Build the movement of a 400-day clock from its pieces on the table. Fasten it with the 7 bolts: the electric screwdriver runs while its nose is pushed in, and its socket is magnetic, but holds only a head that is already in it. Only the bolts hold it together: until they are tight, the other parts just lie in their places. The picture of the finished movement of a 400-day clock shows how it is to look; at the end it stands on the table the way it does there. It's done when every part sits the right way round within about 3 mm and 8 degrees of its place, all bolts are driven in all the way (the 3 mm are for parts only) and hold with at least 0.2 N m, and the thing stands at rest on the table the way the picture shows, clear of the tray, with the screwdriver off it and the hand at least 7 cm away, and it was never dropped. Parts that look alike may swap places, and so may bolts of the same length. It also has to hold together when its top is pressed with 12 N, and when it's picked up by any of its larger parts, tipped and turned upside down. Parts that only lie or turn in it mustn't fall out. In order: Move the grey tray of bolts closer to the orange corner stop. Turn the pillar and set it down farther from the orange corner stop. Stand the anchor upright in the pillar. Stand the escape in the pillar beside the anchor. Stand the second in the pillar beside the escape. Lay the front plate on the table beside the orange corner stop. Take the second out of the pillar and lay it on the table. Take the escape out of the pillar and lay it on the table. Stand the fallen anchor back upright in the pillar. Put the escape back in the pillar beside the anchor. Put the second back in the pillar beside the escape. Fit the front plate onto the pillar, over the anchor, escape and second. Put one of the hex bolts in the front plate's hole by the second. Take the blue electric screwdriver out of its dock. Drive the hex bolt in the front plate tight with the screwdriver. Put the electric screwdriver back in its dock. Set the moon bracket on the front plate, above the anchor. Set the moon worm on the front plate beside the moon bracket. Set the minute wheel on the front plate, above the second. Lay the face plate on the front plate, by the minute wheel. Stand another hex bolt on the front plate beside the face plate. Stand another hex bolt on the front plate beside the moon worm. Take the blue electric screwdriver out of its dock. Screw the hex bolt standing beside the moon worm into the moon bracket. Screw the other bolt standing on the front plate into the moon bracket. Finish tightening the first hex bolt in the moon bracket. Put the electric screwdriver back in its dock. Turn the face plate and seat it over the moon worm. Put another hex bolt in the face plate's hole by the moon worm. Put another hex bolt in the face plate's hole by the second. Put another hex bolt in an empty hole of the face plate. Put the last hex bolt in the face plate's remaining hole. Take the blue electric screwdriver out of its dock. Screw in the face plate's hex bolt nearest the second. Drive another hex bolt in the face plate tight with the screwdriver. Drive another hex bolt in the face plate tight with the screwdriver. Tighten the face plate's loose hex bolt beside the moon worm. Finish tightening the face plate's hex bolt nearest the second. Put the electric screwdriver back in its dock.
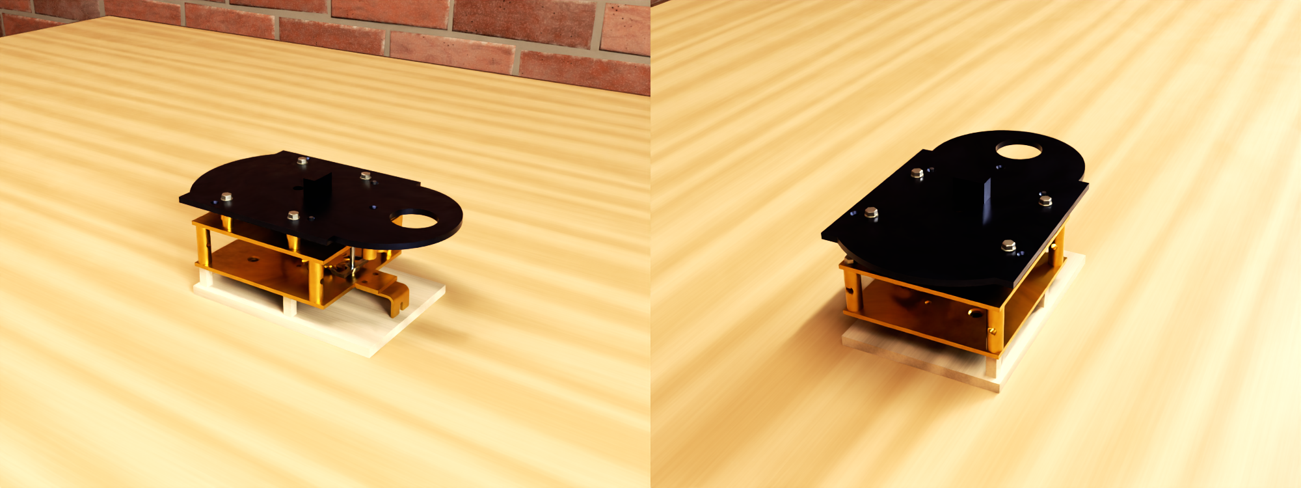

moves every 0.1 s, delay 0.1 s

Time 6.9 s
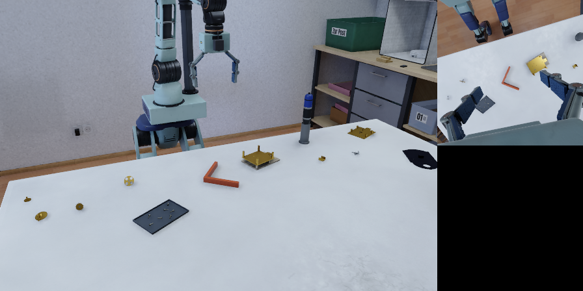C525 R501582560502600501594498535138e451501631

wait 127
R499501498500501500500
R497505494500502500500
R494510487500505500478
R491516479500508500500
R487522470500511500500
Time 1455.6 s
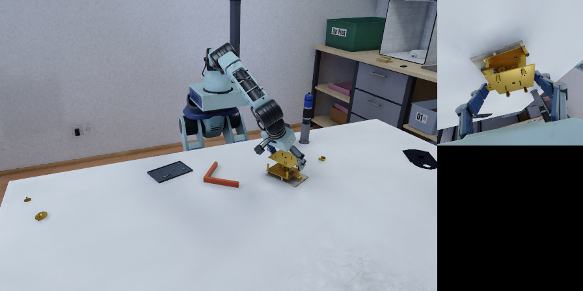C525 R563646532532581549427489567112e509564576

R499504499
hold
hold
hold
hold
hold
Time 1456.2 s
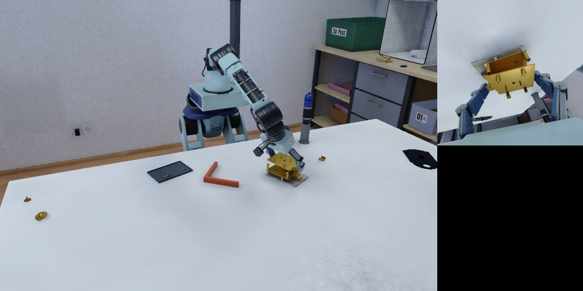C525 R563648532531582548427489567112e509565576

hold
R500501500
hold
R500502500
hold
R500501501
hold
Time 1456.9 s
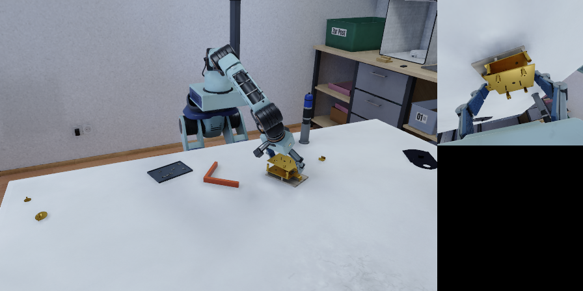C525 R563649531531582548427489567112e509565576

hold
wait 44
R500499499
R499499499501500499500
hold
hold
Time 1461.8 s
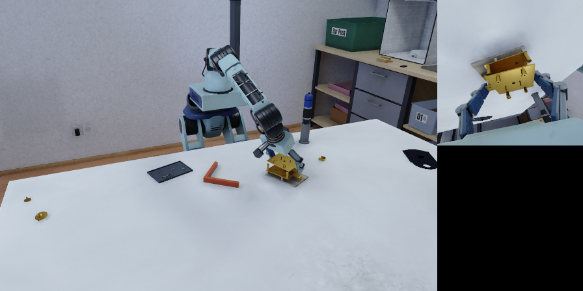C525 R563649531532581549427489567112e509566576

hold
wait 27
R500500499500500501500
hold
hold
hold
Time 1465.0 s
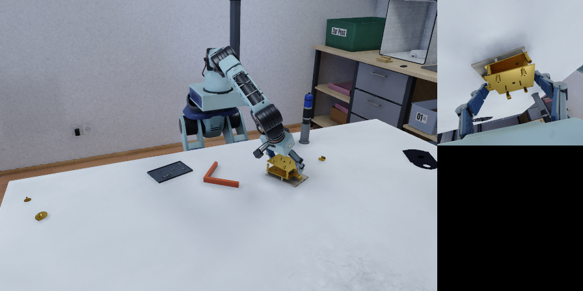C525 R563649531531581549427488567112e510567576

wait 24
R500500500
R500502500
hold
hold
hold
hold
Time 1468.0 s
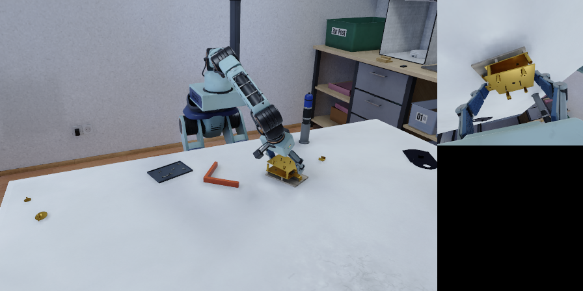C525 R563650531532581549427488567112e510567576

hold
hold
hold
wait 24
R500500500
hold
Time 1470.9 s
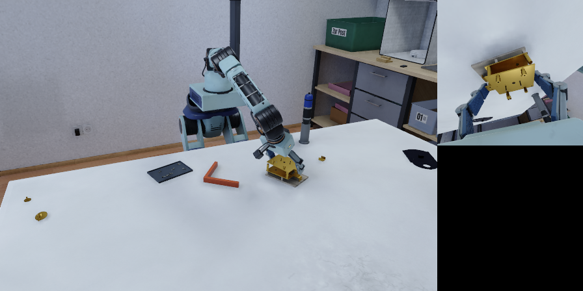C525 R563650531531581549427488567112e510567576

hold
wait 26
R500500501
hold
R501500502
R501500501500500499500
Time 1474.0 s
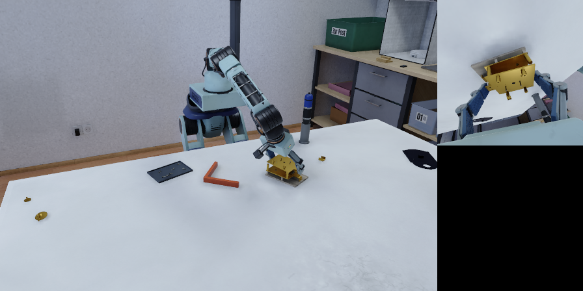C525 R563650531531582549427488567112e510567576

R501500501
R500500501
R500500501500500500500
R500500501
R500500501
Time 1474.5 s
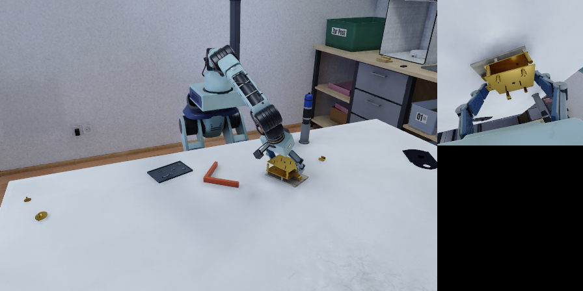C525 R563650532532581548427489567112e509566576

hold
hold
hold
hold
hold
hold
hold
hold
hold
R500500500500500500500
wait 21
R501501500500501501500
R501501500499502501500
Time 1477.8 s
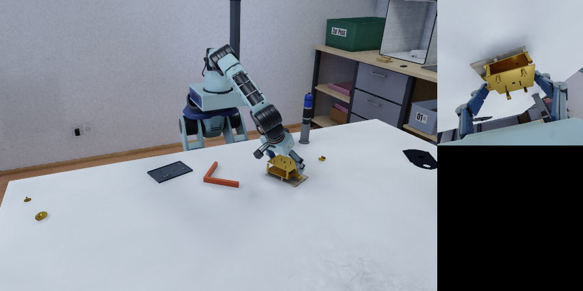C525 R563650532532581548427490567112e509566576

hold
hold
hold
hold
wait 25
R499501500500500500500
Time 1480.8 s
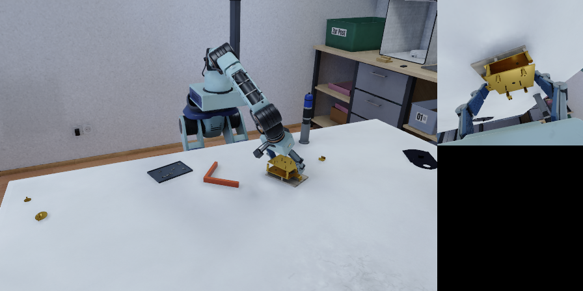C525 R564650532533582547428490568112e508564576

hold
hold
hold
hold
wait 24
R500500501501499501500
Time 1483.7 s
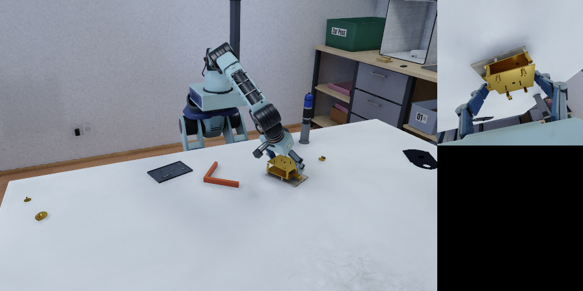C525 R563650532533582546428491568112e508564576

R500500501501498501500
R501500501
hold
hold
hold
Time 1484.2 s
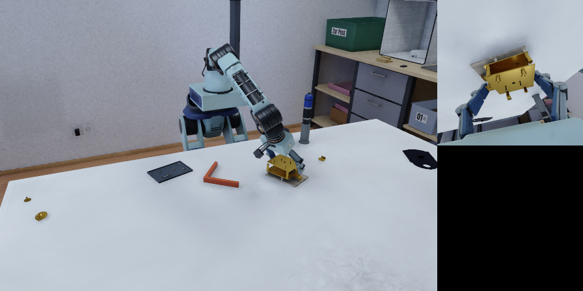C525 R563650532532582547427490567112e509565576

R500499500
hold
hold
hold
hold
hold
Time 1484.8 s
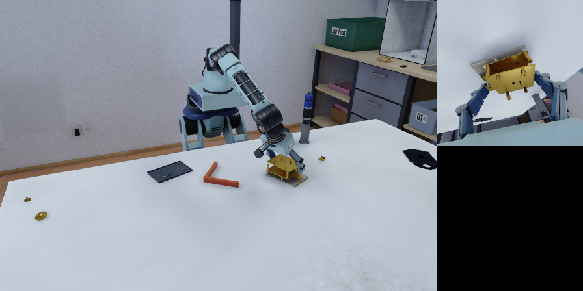C525 R563650532532582548427489567112e509565576

hold
hold
R500500500
hold
hold
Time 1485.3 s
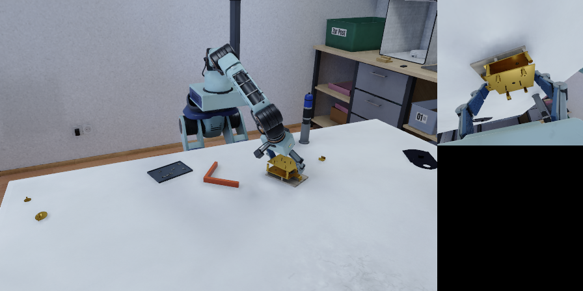C525 R563650532532582548427490567112e509565576

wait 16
R500500500500499500500
R500501499500498500500
hold
hold
hold
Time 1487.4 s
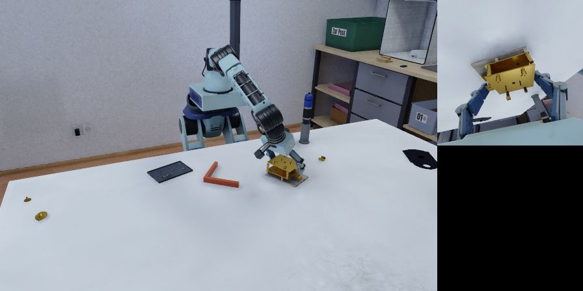C525 R563650532531582548425490566112e510566576

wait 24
R500500501500501501500
R500500501500502501500
R500500501500502501500
hold
hold
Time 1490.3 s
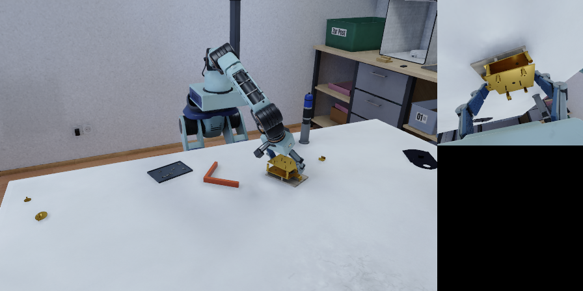C525 R563650532532582547427490567112e509564576

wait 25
R500500500501499500500
R500500499501498500500
hold
hold
R500500501
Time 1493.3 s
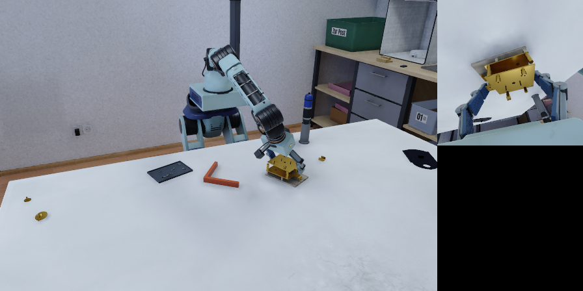C525 R563650532531582548426489566112e510566576

hold
hold
hold
hold
hold
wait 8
